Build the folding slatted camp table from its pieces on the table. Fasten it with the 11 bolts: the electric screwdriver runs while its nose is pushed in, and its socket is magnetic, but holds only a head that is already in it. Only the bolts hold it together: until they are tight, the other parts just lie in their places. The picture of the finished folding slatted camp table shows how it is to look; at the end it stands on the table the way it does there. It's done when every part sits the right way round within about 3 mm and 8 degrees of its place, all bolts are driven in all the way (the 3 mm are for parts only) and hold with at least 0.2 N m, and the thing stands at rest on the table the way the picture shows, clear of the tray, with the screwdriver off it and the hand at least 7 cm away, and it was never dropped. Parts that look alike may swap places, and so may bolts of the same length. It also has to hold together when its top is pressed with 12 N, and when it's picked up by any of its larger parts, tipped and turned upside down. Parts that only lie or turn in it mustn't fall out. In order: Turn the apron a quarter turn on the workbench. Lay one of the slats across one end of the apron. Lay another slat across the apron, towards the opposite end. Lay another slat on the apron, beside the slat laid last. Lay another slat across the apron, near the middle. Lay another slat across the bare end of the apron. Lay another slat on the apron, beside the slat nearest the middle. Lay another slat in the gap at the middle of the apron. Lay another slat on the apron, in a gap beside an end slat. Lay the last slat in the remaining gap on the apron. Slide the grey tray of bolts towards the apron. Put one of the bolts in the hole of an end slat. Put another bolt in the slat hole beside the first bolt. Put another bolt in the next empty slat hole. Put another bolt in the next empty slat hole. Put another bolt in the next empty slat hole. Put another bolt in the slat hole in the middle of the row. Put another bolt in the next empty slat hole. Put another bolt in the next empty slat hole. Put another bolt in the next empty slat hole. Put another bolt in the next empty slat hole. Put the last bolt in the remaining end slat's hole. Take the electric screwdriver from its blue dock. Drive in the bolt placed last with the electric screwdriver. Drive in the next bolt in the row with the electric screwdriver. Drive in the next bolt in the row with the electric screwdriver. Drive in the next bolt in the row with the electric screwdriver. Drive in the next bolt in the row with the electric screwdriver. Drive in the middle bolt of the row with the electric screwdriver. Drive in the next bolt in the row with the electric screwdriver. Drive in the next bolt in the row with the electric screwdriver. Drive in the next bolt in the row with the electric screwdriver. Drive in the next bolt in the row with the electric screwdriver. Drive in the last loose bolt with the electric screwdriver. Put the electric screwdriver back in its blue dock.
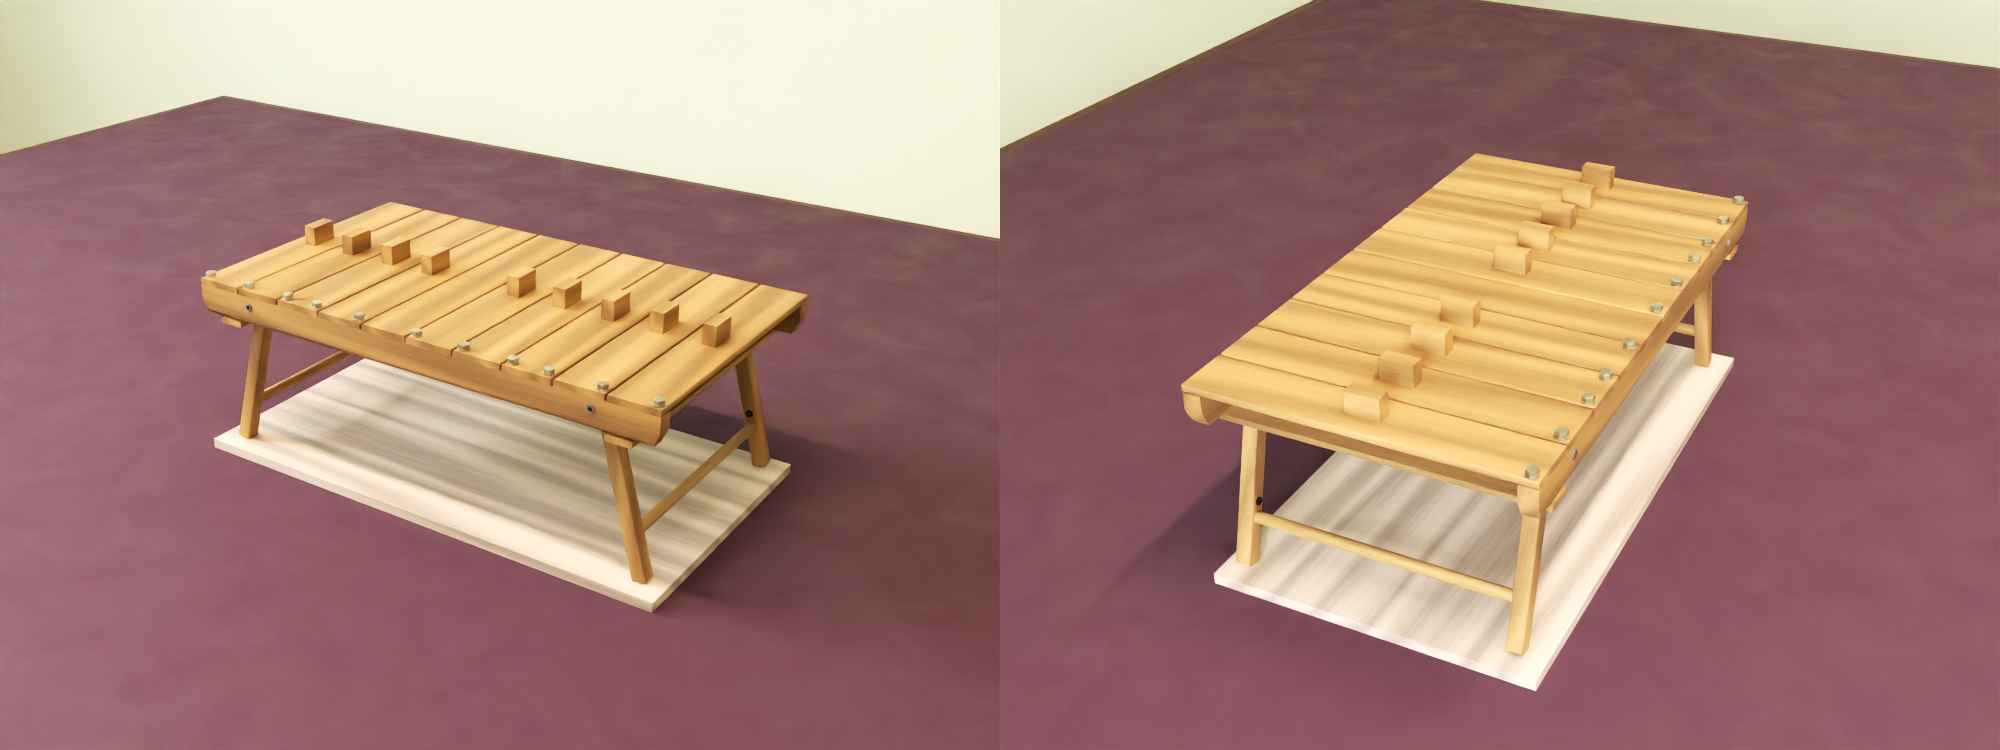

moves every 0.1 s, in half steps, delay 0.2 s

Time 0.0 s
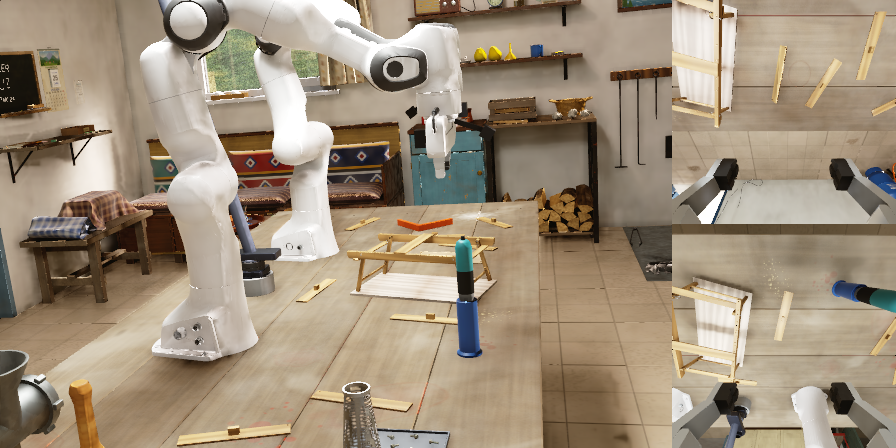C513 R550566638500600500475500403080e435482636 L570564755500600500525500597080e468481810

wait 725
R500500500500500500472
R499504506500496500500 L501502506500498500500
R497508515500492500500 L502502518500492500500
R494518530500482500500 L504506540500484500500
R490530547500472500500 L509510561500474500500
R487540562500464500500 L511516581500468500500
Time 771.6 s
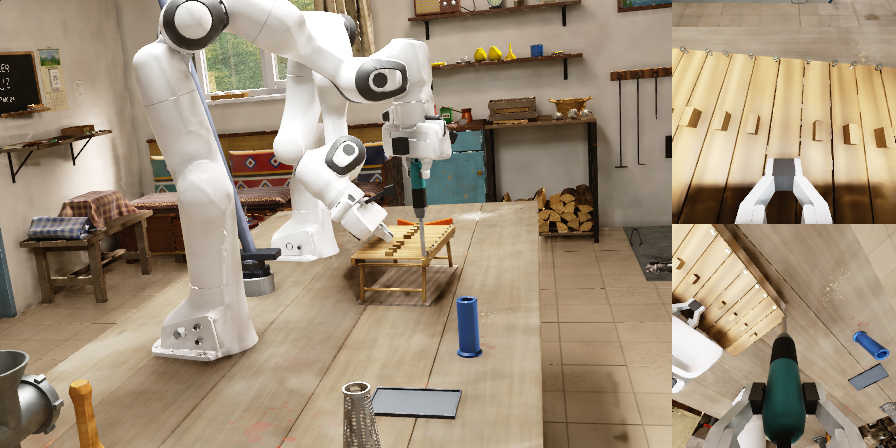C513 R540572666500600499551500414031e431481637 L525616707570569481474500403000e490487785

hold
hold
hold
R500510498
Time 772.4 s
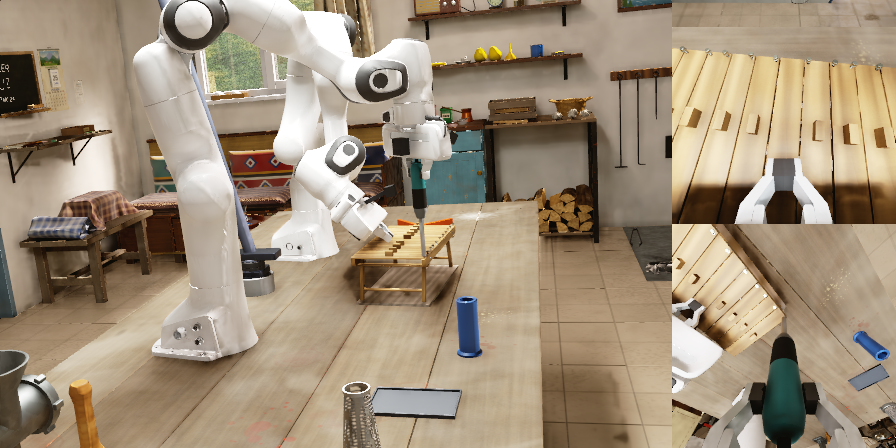C513 R540572666500600500551500414031e431481637 L525616707570569481474500403000e490487785

hold
R500510500
hold
hold
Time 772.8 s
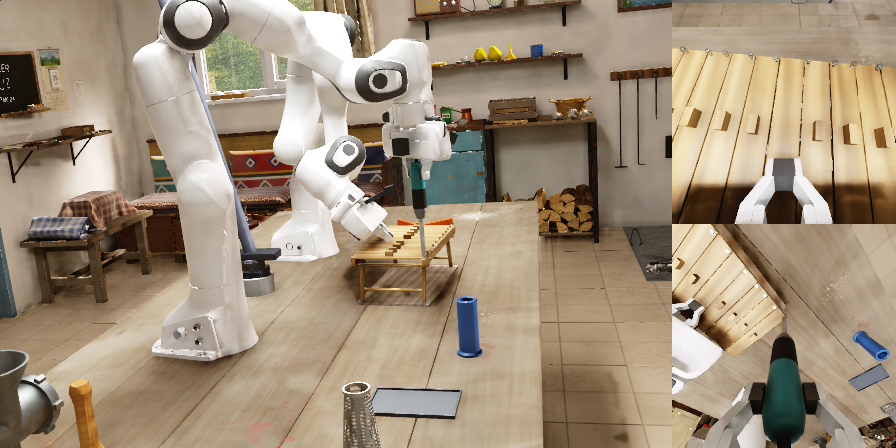C513 R540572666500600500551500414031e431481637 L525616707570569481474500403000e490487785

hold
hold
R500510500
hold
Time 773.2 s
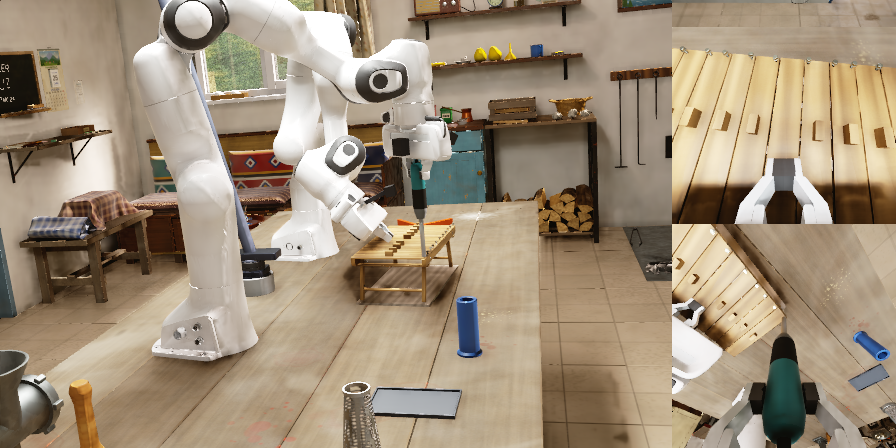C513 R540573666500600500551500414031e431481637 L525616707570569481474500403000e490487785

hold
hold
hold
hold
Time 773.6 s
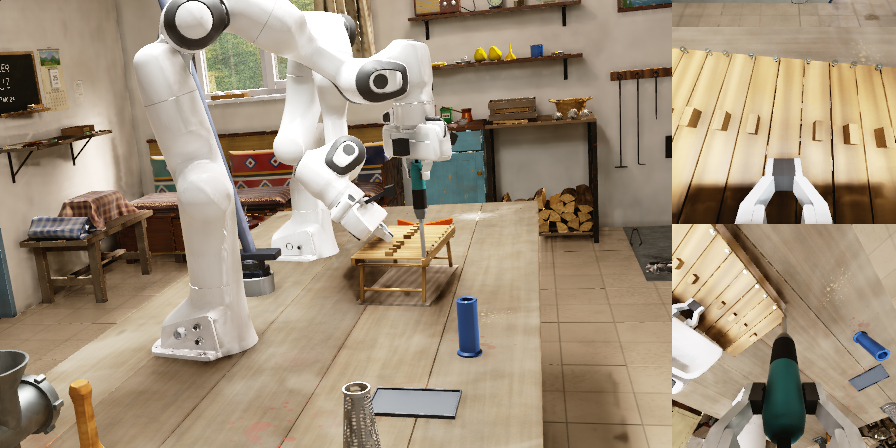C513 R540573666500600500551500414031e431481637 L525616707570569481474500403000e490487785

R498510500
hold
hold
hold
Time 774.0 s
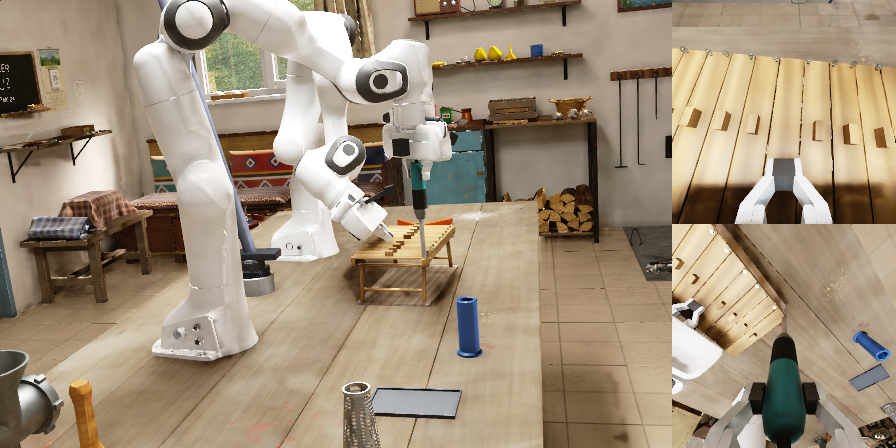C513 R540573666500600500551500414031e431481637 L525616707570569481474500403000e490487785

hold
R500510500
hold
hold
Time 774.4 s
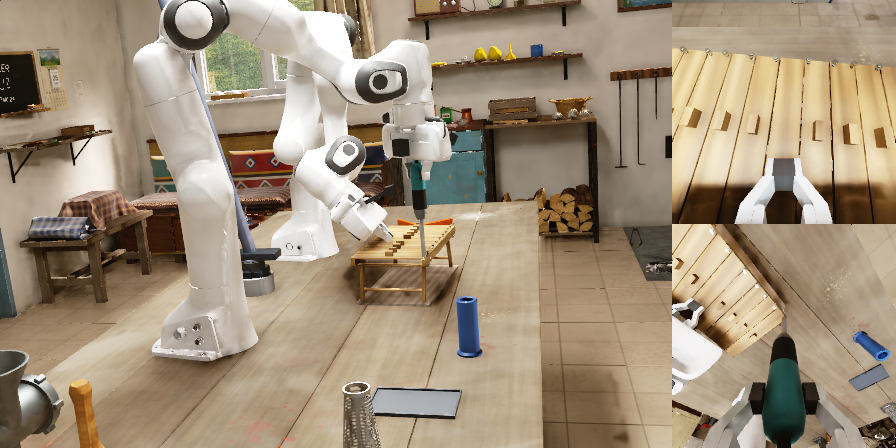C513 R540573666500600500551500414031e431481637 L525616707570569481474500403000e490487785

hold
hold
hold
hold
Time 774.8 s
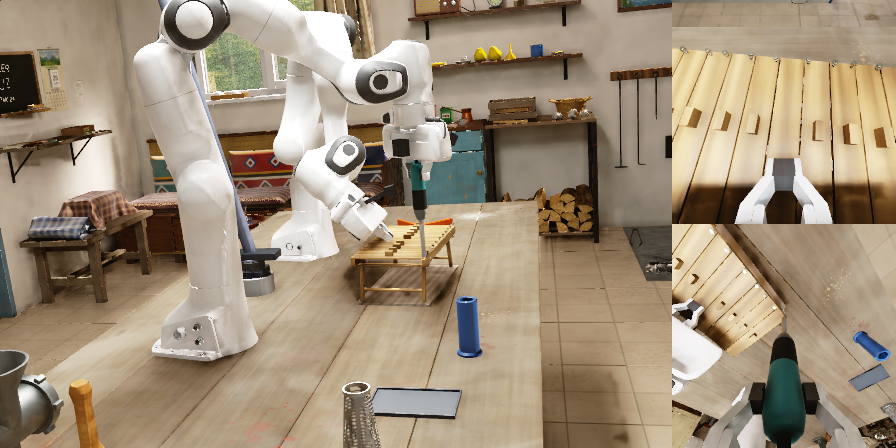C513 R540573666500600499551500414031e431481637 L525616707570569481474500403000e490487785

R498510500
hold
hold
hold
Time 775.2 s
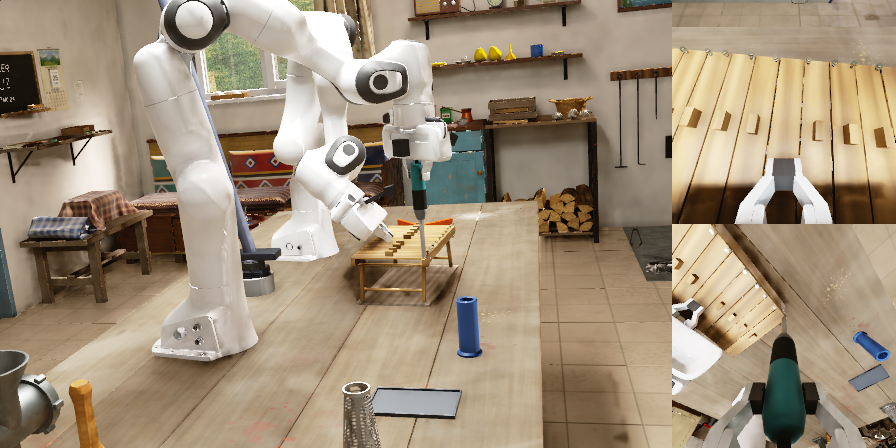C513 R540573666500600499551500414031e431481637 L525616707570569481474500403000e490487785

hold
R500508500
R500498498
R500492498
R498502498
R500510500
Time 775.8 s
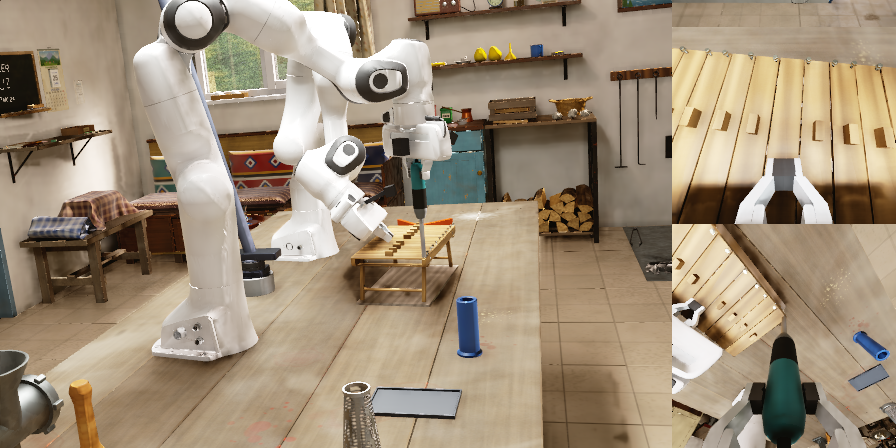C513 R540572666500600500551500414031e431481637 L525616707570569481474500403000e490487785

R500514500
R500514500
hold
R498508500
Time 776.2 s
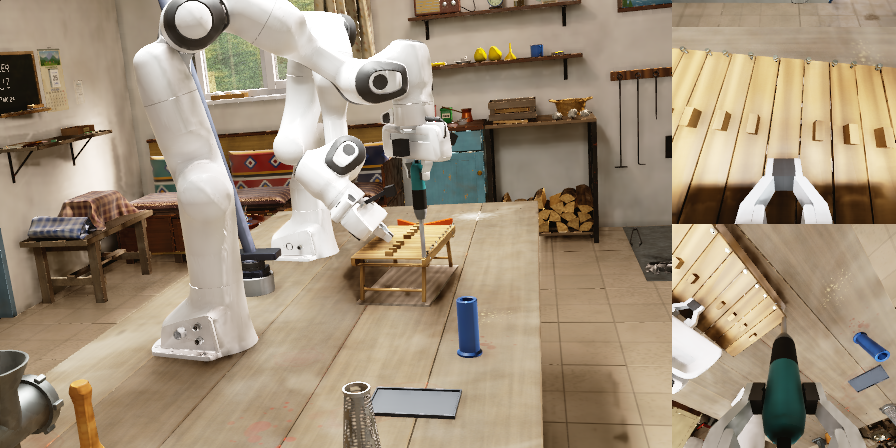C513 R540573666500600500552500415031e431481637 L525616707570569481474500403000e490487785

R498500500
R498490500
R500482502
R504476507
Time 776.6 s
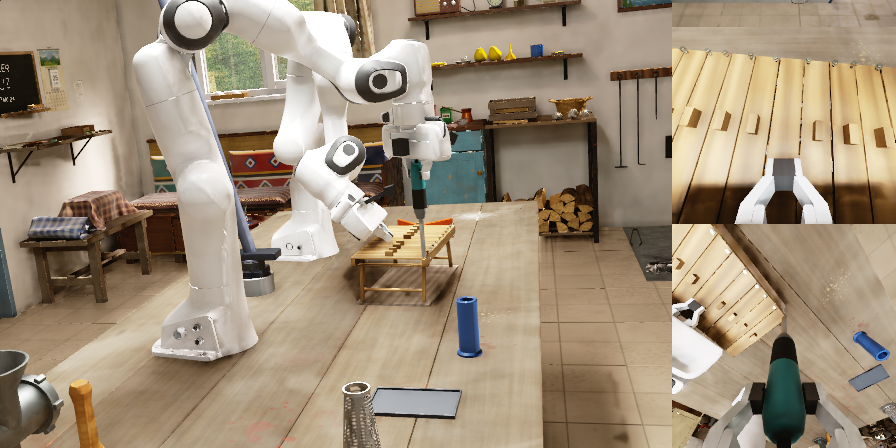C513 R540572666500600500551500414031e431481637 L525616707570569481474500403000e490487785

R509474523
R513486534
R513496534
R509496525
